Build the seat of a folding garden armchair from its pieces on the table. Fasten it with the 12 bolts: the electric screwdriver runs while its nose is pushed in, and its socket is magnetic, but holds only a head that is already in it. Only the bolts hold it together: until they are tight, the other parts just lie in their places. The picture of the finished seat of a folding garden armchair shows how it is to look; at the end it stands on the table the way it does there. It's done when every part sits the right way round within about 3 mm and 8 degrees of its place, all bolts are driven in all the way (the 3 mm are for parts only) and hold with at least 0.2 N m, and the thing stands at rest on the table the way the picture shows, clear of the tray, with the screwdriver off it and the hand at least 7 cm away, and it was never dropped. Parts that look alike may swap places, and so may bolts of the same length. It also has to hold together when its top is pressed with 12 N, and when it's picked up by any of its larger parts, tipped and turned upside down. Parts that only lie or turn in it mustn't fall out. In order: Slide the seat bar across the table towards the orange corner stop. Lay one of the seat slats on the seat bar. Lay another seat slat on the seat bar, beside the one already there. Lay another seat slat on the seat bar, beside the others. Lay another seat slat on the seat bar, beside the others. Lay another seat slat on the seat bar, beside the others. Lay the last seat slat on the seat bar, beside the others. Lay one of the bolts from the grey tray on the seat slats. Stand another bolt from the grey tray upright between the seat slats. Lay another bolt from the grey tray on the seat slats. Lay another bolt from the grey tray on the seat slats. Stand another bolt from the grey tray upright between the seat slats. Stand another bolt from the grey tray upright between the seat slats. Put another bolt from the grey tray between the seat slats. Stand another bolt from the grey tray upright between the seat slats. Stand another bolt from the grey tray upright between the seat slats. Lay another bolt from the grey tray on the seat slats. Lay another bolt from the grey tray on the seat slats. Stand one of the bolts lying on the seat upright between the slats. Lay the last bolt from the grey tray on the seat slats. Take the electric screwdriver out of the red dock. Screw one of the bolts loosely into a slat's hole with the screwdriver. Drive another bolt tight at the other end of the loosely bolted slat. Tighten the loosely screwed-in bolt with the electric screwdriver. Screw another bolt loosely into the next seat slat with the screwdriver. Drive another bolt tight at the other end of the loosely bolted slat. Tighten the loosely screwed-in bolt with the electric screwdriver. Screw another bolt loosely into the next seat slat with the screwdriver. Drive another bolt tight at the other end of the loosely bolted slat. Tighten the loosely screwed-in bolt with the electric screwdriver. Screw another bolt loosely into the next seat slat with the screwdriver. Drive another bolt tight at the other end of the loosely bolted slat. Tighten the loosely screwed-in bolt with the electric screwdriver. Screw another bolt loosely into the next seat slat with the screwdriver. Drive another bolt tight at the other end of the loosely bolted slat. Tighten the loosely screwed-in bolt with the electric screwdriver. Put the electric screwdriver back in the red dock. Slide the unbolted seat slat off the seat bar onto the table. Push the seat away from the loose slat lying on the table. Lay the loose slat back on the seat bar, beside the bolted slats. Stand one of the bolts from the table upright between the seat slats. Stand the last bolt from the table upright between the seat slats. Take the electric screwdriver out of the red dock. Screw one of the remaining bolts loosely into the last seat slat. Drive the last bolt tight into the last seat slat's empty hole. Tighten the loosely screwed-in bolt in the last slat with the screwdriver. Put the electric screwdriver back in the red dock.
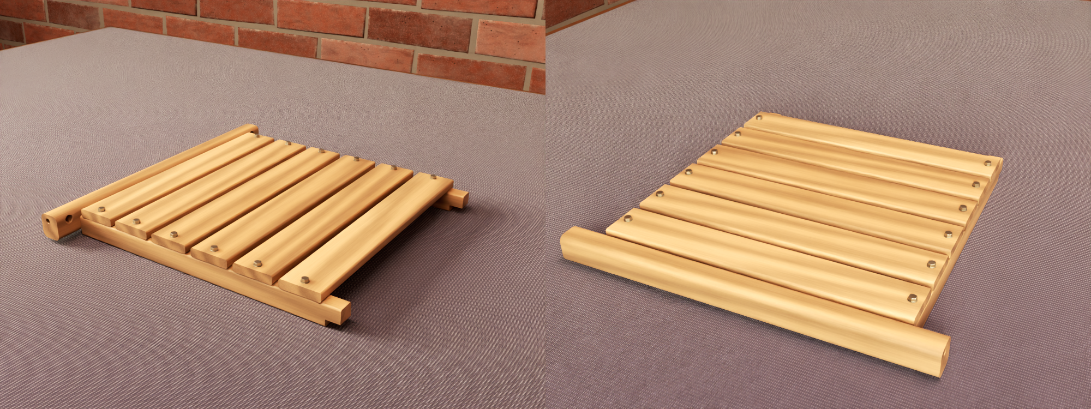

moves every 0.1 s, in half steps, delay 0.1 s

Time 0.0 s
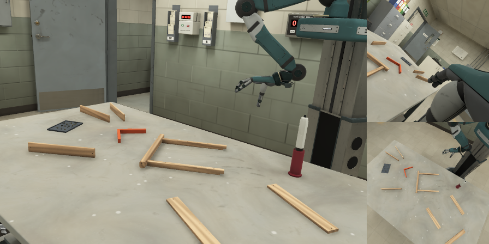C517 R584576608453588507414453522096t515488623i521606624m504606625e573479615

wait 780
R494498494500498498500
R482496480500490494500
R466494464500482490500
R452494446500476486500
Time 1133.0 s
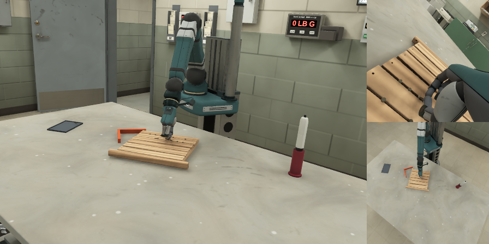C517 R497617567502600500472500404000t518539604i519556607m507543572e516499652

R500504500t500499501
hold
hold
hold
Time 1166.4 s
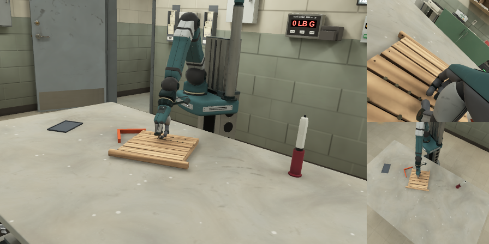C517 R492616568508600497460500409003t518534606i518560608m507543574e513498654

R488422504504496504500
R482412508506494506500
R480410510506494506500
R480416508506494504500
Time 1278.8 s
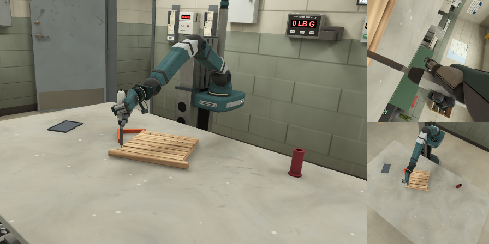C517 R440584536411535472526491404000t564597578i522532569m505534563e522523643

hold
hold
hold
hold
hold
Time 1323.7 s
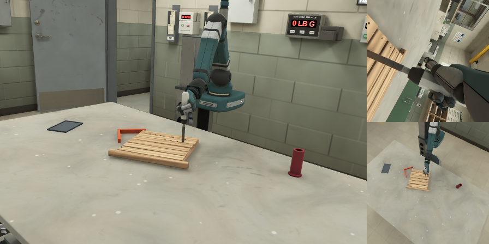C517 R500586556420536452549491413000t564596578i521532568m505534562e546497658

hold
hold
hold
hold
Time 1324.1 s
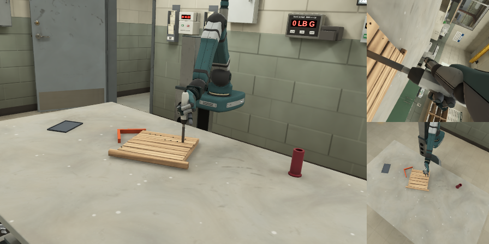C517 R500586556420536452548491413000t564596578i521532568m505534562e546497657

hold
hold
R502498498
R502496498
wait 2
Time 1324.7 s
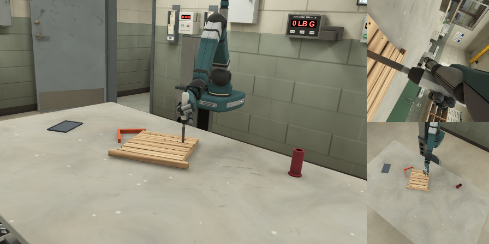C517 R500586556420536452549491413000t564596578i521532568m505534562e546497657

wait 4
R502500502
R502502502
hold
R500500500
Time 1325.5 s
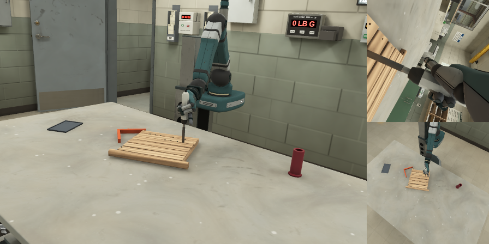C517 R500586556420536452549491413000t564596578i521532568m505534562e546497657

hold
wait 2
R500500500
R500502500
R500504500
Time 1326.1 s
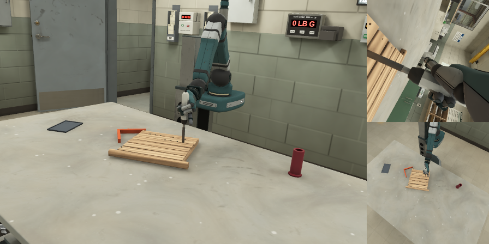C517 R500586556420536452548491413000t564596578i521532568m505534562e546497657

R498510500
R496514500
R498508500
R502500502
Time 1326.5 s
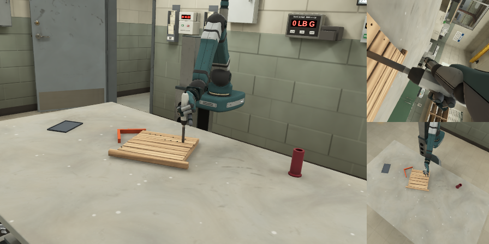C517 R500587556420537452548491413000t564596578i521532568m505534562e546498657

hold
hold
R498504502
hold
hold
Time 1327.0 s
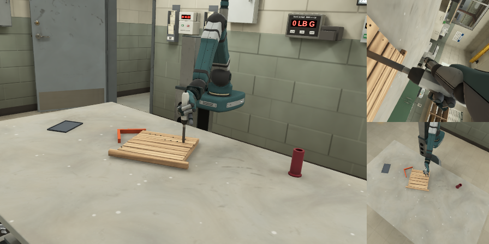C517 R501587556420537452548490413000t564596578i521532568m505534562e546497657

hold
hold
hold
hold
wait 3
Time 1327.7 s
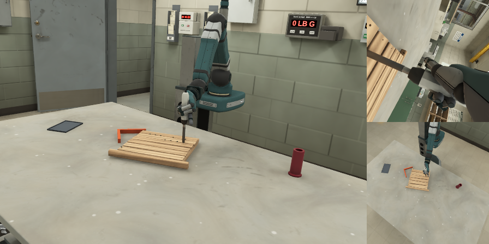C517 R501587556420537452548490413000t564596578i521532568m505534562e546497657

hold
hold
hold
hold
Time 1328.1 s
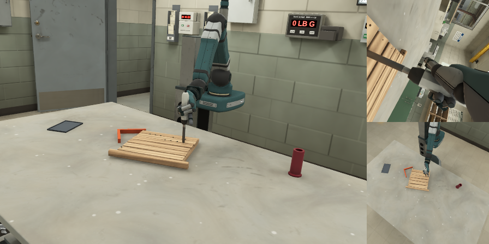C517 R501587556420537452548490413000t564596578i521532568m505534562e546497657

hold
hold
hold
hold
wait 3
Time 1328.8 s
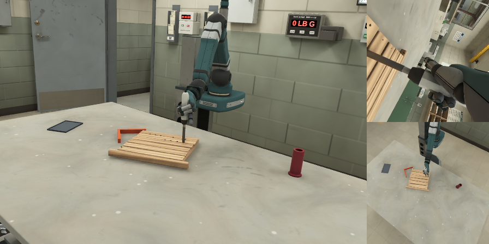C517 R500587556420537452548490413000t564596578i521532568m505534562e546497657

hold
hold
hold
hold
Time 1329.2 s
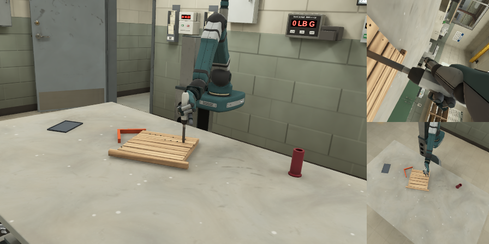C517 R500587556420537452548490413000t564596578i521532568m505534562e546497657

hold
hold
hold
hold
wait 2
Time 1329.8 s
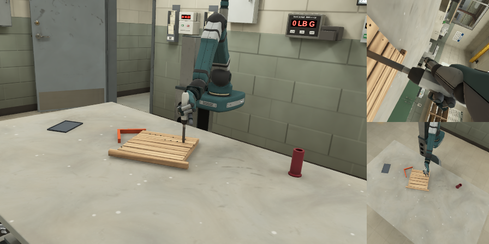C517 R500587556420537452548490413000t564596578i521532568m505534562e546497657

hold
hold
hold
hold
hold
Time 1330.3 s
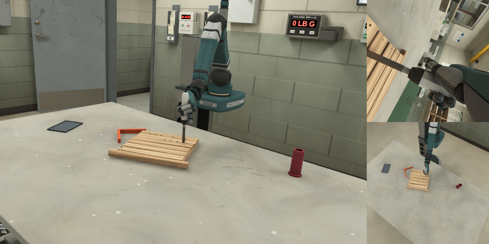C517 R500587556420537452548490413000t564596578i521532568m505534562e546497657

hold
hold
hold
hold
hold
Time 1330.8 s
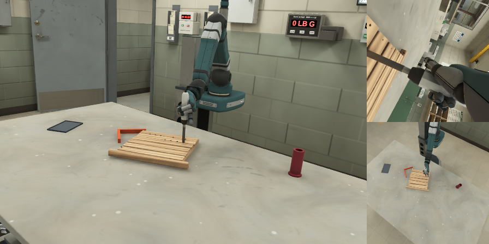C517 R500587556420537452548490413000t564596578i521532568m505534562e546497657

hold
hold
hold
hold
hold
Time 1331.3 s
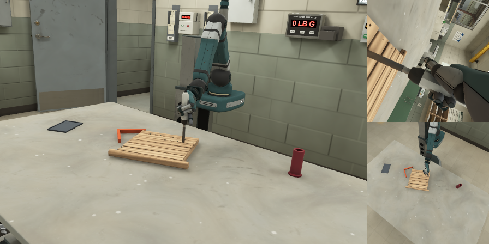C517 R500587556420537452548490413000t564596578i521532568m505534562e546497657

hold
R500502500
R500498500
R500494500
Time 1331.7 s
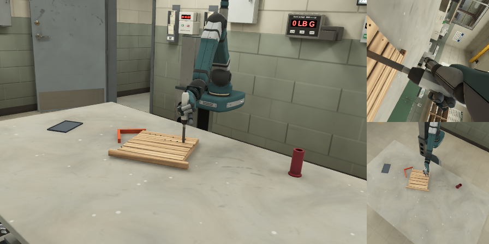C517 R501586556420537452548490413000t564596578i521532568m505534562e546497657

R500488500
R500484500
R500482500
R500484500
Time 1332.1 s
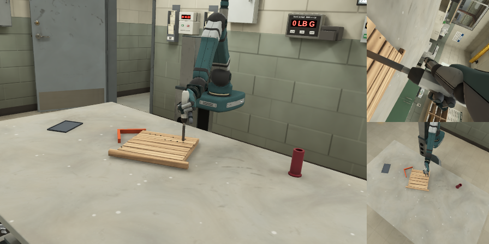C517 R500584556420536452549491413000t564596578i521532568m505534562e546497658

R500486500
hold
R502496500
hold
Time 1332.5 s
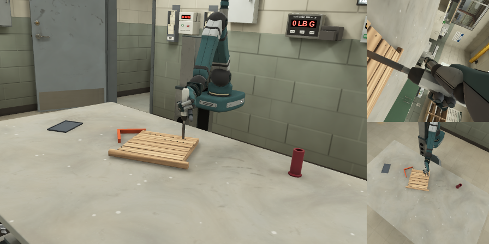C517 R500582556420536452549491413000t564596578i521532568m505534562e547496660

hold
hold
hold
hold
R500498500
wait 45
R502500500
R504502498
R504504498
R502506498
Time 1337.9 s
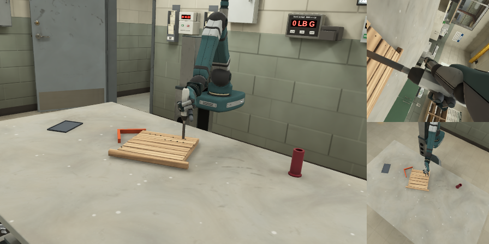C517 R501582556420536451549491413000t564596578i521532568m505534562e547496660

R500506500
R500504500
R500504502
R502504500
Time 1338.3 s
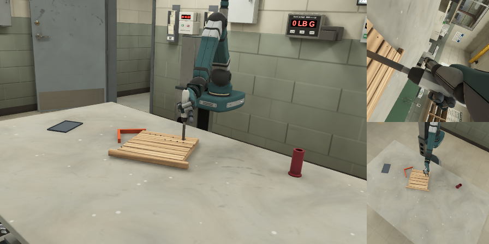C517 R501584556420536451549491413000t564596578i521532568m505534562e547496659

R502504500
R502504500
R502504500
R502504500
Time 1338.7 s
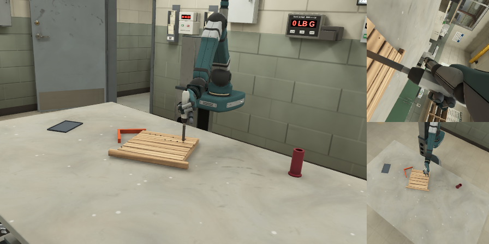C517 R501585556420536451549491413000t564596578i521532568m505534562e546497658

R500504500
hold
R500500500
hold
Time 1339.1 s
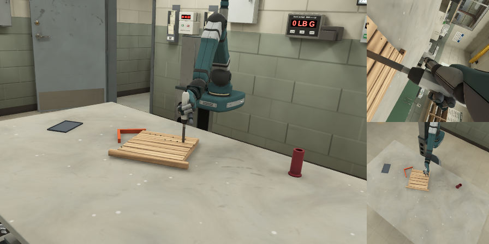C517 R501586556420536451549491413000t564596578i521532568m505534562e546497657

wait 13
R502498502
hold
hold
R502500500
hold
hold
hold
R500500502
R500504502
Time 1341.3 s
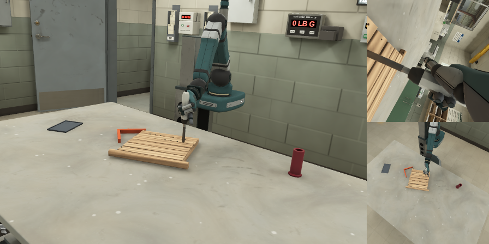C517 R501586556420536451549491413000t564596578i521532568m505534562e546497657

hold
hold
hold
hold
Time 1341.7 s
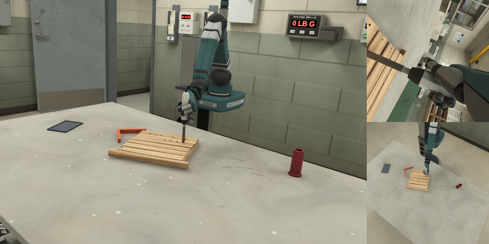C517 R501586556420536451549491413000t564596578i521532568m505534562e546497657

hold
hold
hold
R500502500
R500504498
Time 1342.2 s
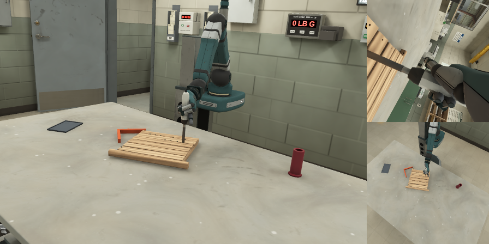C517 R501586556420536451549491413000t564596578i521532568m505534562e546497657

R500510498
R498514500
R500510502
R500500502
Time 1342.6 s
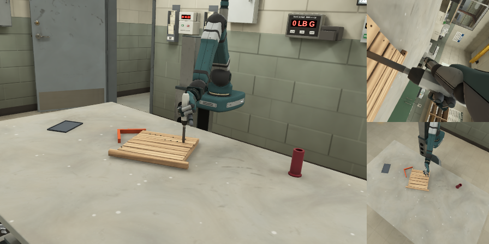C517 R501588556421537452549491413000t564596578i521532568m505534562e546498657

R500496502
R500498502
hold
hold
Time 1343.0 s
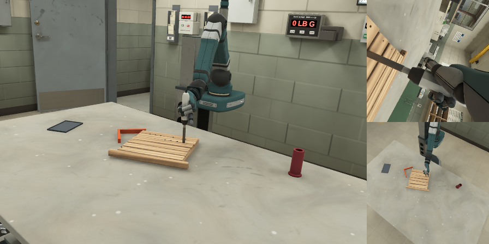C517 R501587556420536452549491413000t564596578i521532568m505534562e546497657

hold
hold
hold
hold
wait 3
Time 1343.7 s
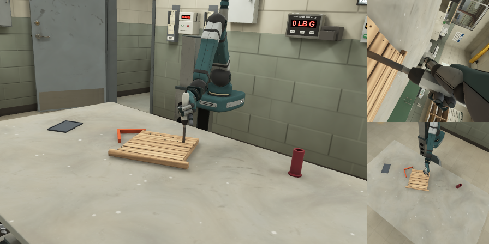C517 R501587556420536452549490413000t564596578i521532568m505534562e546497657

hold
hold
hold
hold
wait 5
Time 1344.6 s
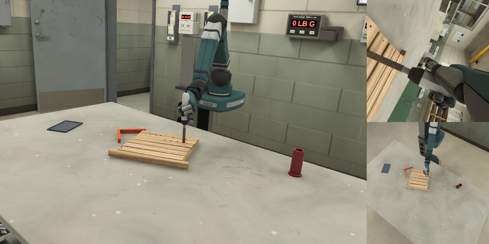C517 R501587556420536452549490413000t564596578i521532568m505534562e546497657

hold
hold
hold
hold
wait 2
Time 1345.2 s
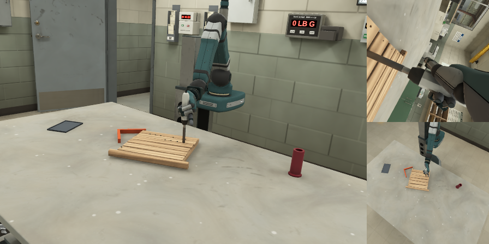C517 R501587556420536452549490413000t564596578i521532568m505534562e546497657

hold
hold
hold
hold
hold
